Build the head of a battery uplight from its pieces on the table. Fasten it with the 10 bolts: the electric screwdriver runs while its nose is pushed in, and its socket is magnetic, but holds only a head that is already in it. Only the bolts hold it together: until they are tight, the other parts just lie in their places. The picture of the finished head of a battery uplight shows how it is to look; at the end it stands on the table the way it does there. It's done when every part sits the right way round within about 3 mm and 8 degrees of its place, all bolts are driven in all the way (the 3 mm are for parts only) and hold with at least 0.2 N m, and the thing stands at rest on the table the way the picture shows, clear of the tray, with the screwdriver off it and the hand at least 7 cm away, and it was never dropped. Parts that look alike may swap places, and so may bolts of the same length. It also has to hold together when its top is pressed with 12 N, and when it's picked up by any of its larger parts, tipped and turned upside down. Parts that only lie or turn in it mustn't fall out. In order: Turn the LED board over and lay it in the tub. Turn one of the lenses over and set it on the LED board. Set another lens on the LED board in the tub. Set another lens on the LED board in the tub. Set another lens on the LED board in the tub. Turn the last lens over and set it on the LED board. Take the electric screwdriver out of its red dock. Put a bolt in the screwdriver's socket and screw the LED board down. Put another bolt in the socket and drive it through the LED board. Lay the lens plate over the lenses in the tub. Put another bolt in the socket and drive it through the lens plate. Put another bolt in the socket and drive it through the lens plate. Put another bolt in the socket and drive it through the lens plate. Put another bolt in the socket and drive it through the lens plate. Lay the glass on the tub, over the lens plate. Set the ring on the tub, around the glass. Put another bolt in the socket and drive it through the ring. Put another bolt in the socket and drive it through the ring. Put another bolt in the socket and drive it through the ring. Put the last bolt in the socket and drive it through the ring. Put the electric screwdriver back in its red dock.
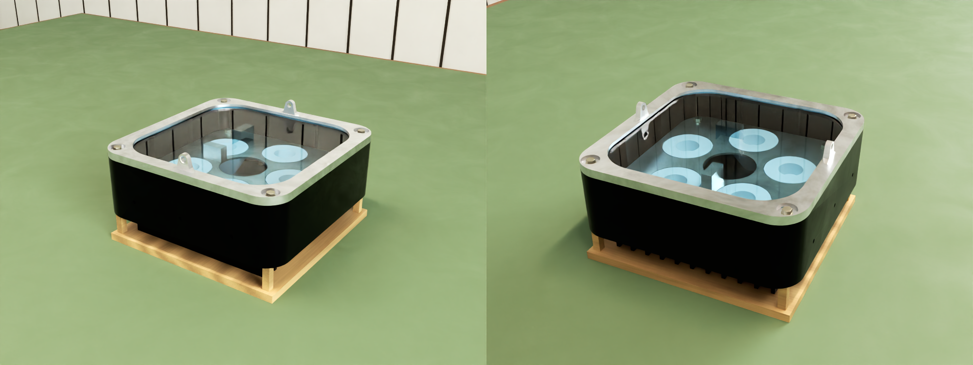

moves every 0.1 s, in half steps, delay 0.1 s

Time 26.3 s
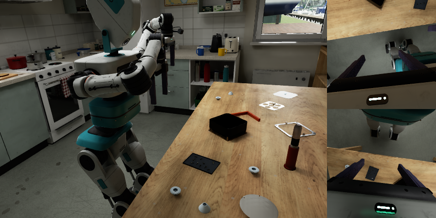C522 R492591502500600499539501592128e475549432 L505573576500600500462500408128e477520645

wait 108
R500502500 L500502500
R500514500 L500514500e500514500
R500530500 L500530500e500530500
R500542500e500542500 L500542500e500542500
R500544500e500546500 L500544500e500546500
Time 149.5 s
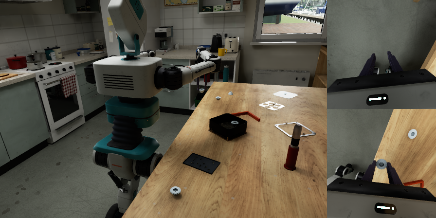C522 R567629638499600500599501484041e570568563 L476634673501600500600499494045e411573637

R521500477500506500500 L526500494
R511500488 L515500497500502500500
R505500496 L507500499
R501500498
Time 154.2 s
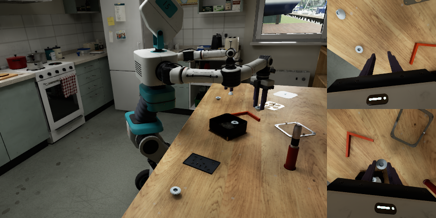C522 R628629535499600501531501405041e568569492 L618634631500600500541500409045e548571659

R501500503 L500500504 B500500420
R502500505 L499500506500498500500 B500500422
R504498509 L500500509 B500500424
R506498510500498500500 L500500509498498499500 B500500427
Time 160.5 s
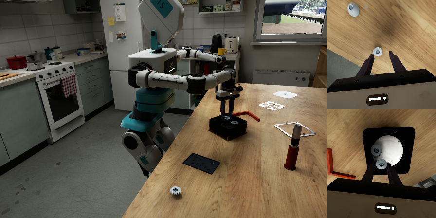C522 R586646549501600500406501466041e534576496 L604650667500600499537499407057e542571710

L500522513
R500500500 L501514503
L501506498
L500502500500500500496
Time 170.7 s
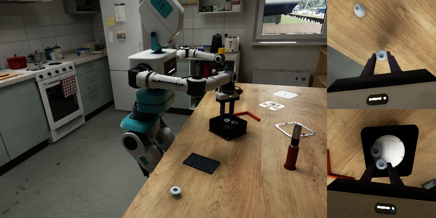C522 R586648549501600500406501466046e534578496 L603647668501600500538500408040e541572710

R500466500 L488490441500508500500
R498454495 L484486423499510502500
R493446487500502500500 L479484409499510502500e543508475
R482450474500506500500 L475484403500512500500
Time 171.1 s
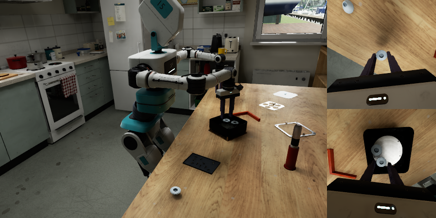C522 R586640548501600500406501467046e533572494 L600645653500600500533500405040e549574706

R472462460500512500500 L479484400500512500500e558510461
R463480442500518500500 L480484398499512502500
R453494427500520500500 L480484398499512502500e563508446
R446504419501522503500 L477484399500512500500
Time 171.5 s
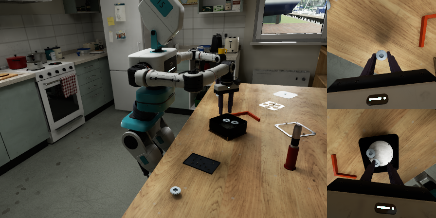C522 R579633538502600500403502477046e525569481 L595641631500600500524500403040e562577696

R445508416501524503504 L480482398498512499500
R445508416499524502500 L480482398498512499500e560504426
R443508417499524502500e428502439 L479482400499512502500
R444506415501524503500 L480480403499512502500
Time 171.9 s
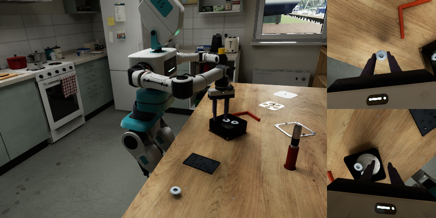C522 R567635519502600500400502495050e510571466 L591638609500600500515500401040e576577679

R444506413499524502500 L481482401498512499500
R444512413499524502500 L479488400498512499500
R446512414500524500500 L479488400500512500500
R447512417500524500500 L478488402498512499500
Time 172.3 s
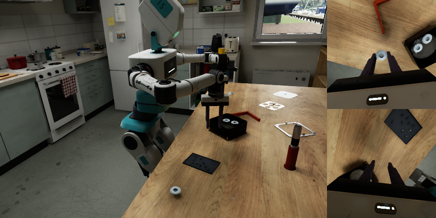C522 R555636500502600500401502513050e491572455 L586634587499600500506500400040e584577658

R445510416499522502504 L478490402498512499500
R445508416499522502500 L479496400497512501500
R446506414499524502500 L479502400497512501500
R446508414499524502500 L480504403498512499500
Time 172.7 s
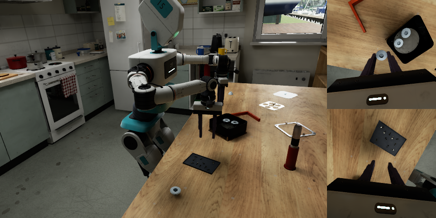C522 R543638482502600500405502531050e472573451 L581632565499600500497500400040e586577636

R447510412499524502503 L482508406498512499500
R445510412500524500500 L485518419498510499500e486498424
R444508411500524500500 L488528439498508499500
R443508412500524500500 L493538462
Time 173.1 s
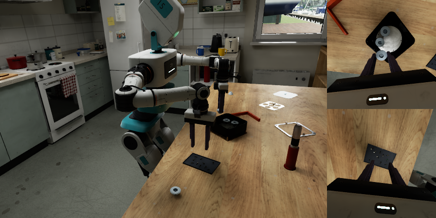C522 R531640463502600500412502548052e455573451 L577635545499600500488500401040e583577618

R444508413499524502500 L499548481498502499500
R446510414499524502505 L499548493
R447512417497524501503 L501540498
R447510417498524499500 L500528500
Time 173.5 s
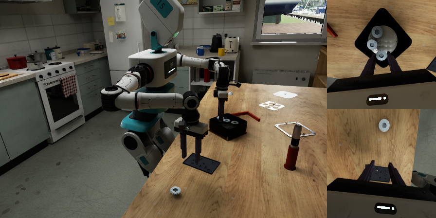C522 R519643443501600500423501563053e443572453 L577645542499600500487500401040e582582616

R448508415500524500500 L502518501
R451512422499522502500 L500510500
R457520432497518501500 L500504500
R467524448498514499500
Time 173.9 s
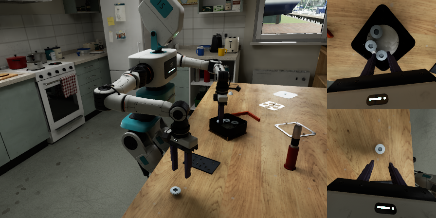C522 R508645426501600499434501576056e439572454 L577649541499600499487499401040e582583617

R478526465500510500500 L500500500
R487522482499506502500
R495518493
R501512498498500499500
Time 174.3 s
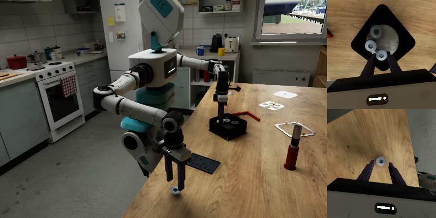C522 R503650419500600499440501580056e439572454 L577649541499600500487499401040e582583617

hold
hold
hold
hold
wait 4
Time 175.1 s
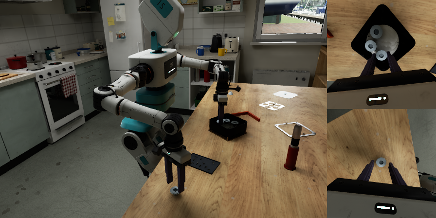C522 R503651419501600499440501580056e439572454 L577649541499600500487499401040e582583617

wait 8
R500502500 L500502500
R500506500 L500504500
R499512497 L499508502
R499518497 L499510502
R500518500 L500510500
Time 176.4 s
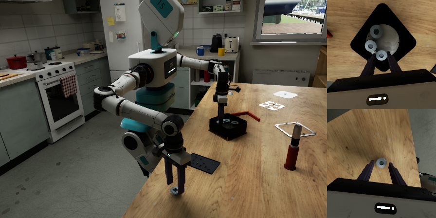C522 R503654419501600499440501580056e439573454 L577650542499600500487500401040e582584617

R500516500 L500508500
R500512500
R500508500 L500506500
R500504500
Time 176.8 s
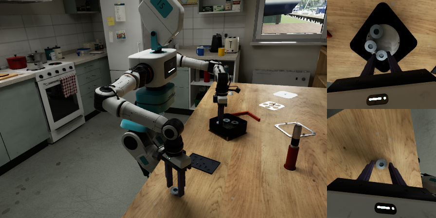C522 R503657419501600499440501580056e440573454 L577651542500600499487499401040e582584617

R500502500
hold
R500500500500502500460
R500500500500502500460
R501500498500500500460
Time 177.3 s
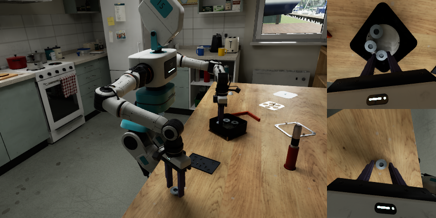C522 R503657419501600499440501580056e440573454 L577651542500600499487499401040e582584617

hold
hold
R500500500500500500460
hold
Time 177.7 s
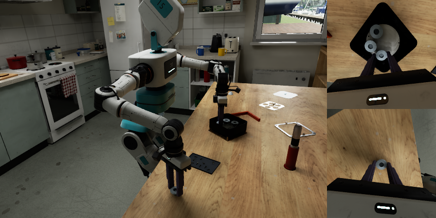C522 R503657419501600499440501580040e440573454 L577651542500600499487499401040e582584617

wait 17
R500498500 L500506500502500501514
R500494500 L500506500502500501505
R500486500
R500476500
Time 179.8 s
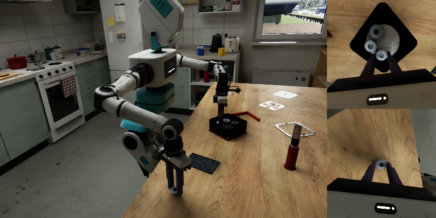C522 R503656419501600499440502580040e439573454 L577651542499600500487500401052e582585616

R500466500
R500462500
R500466500
R498476499
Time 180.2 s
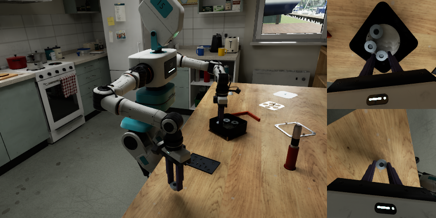C522 R503648419501600499440502580040e438572454 L577651542499600500487500401045e582585616

R501484498
hold
hold
hold
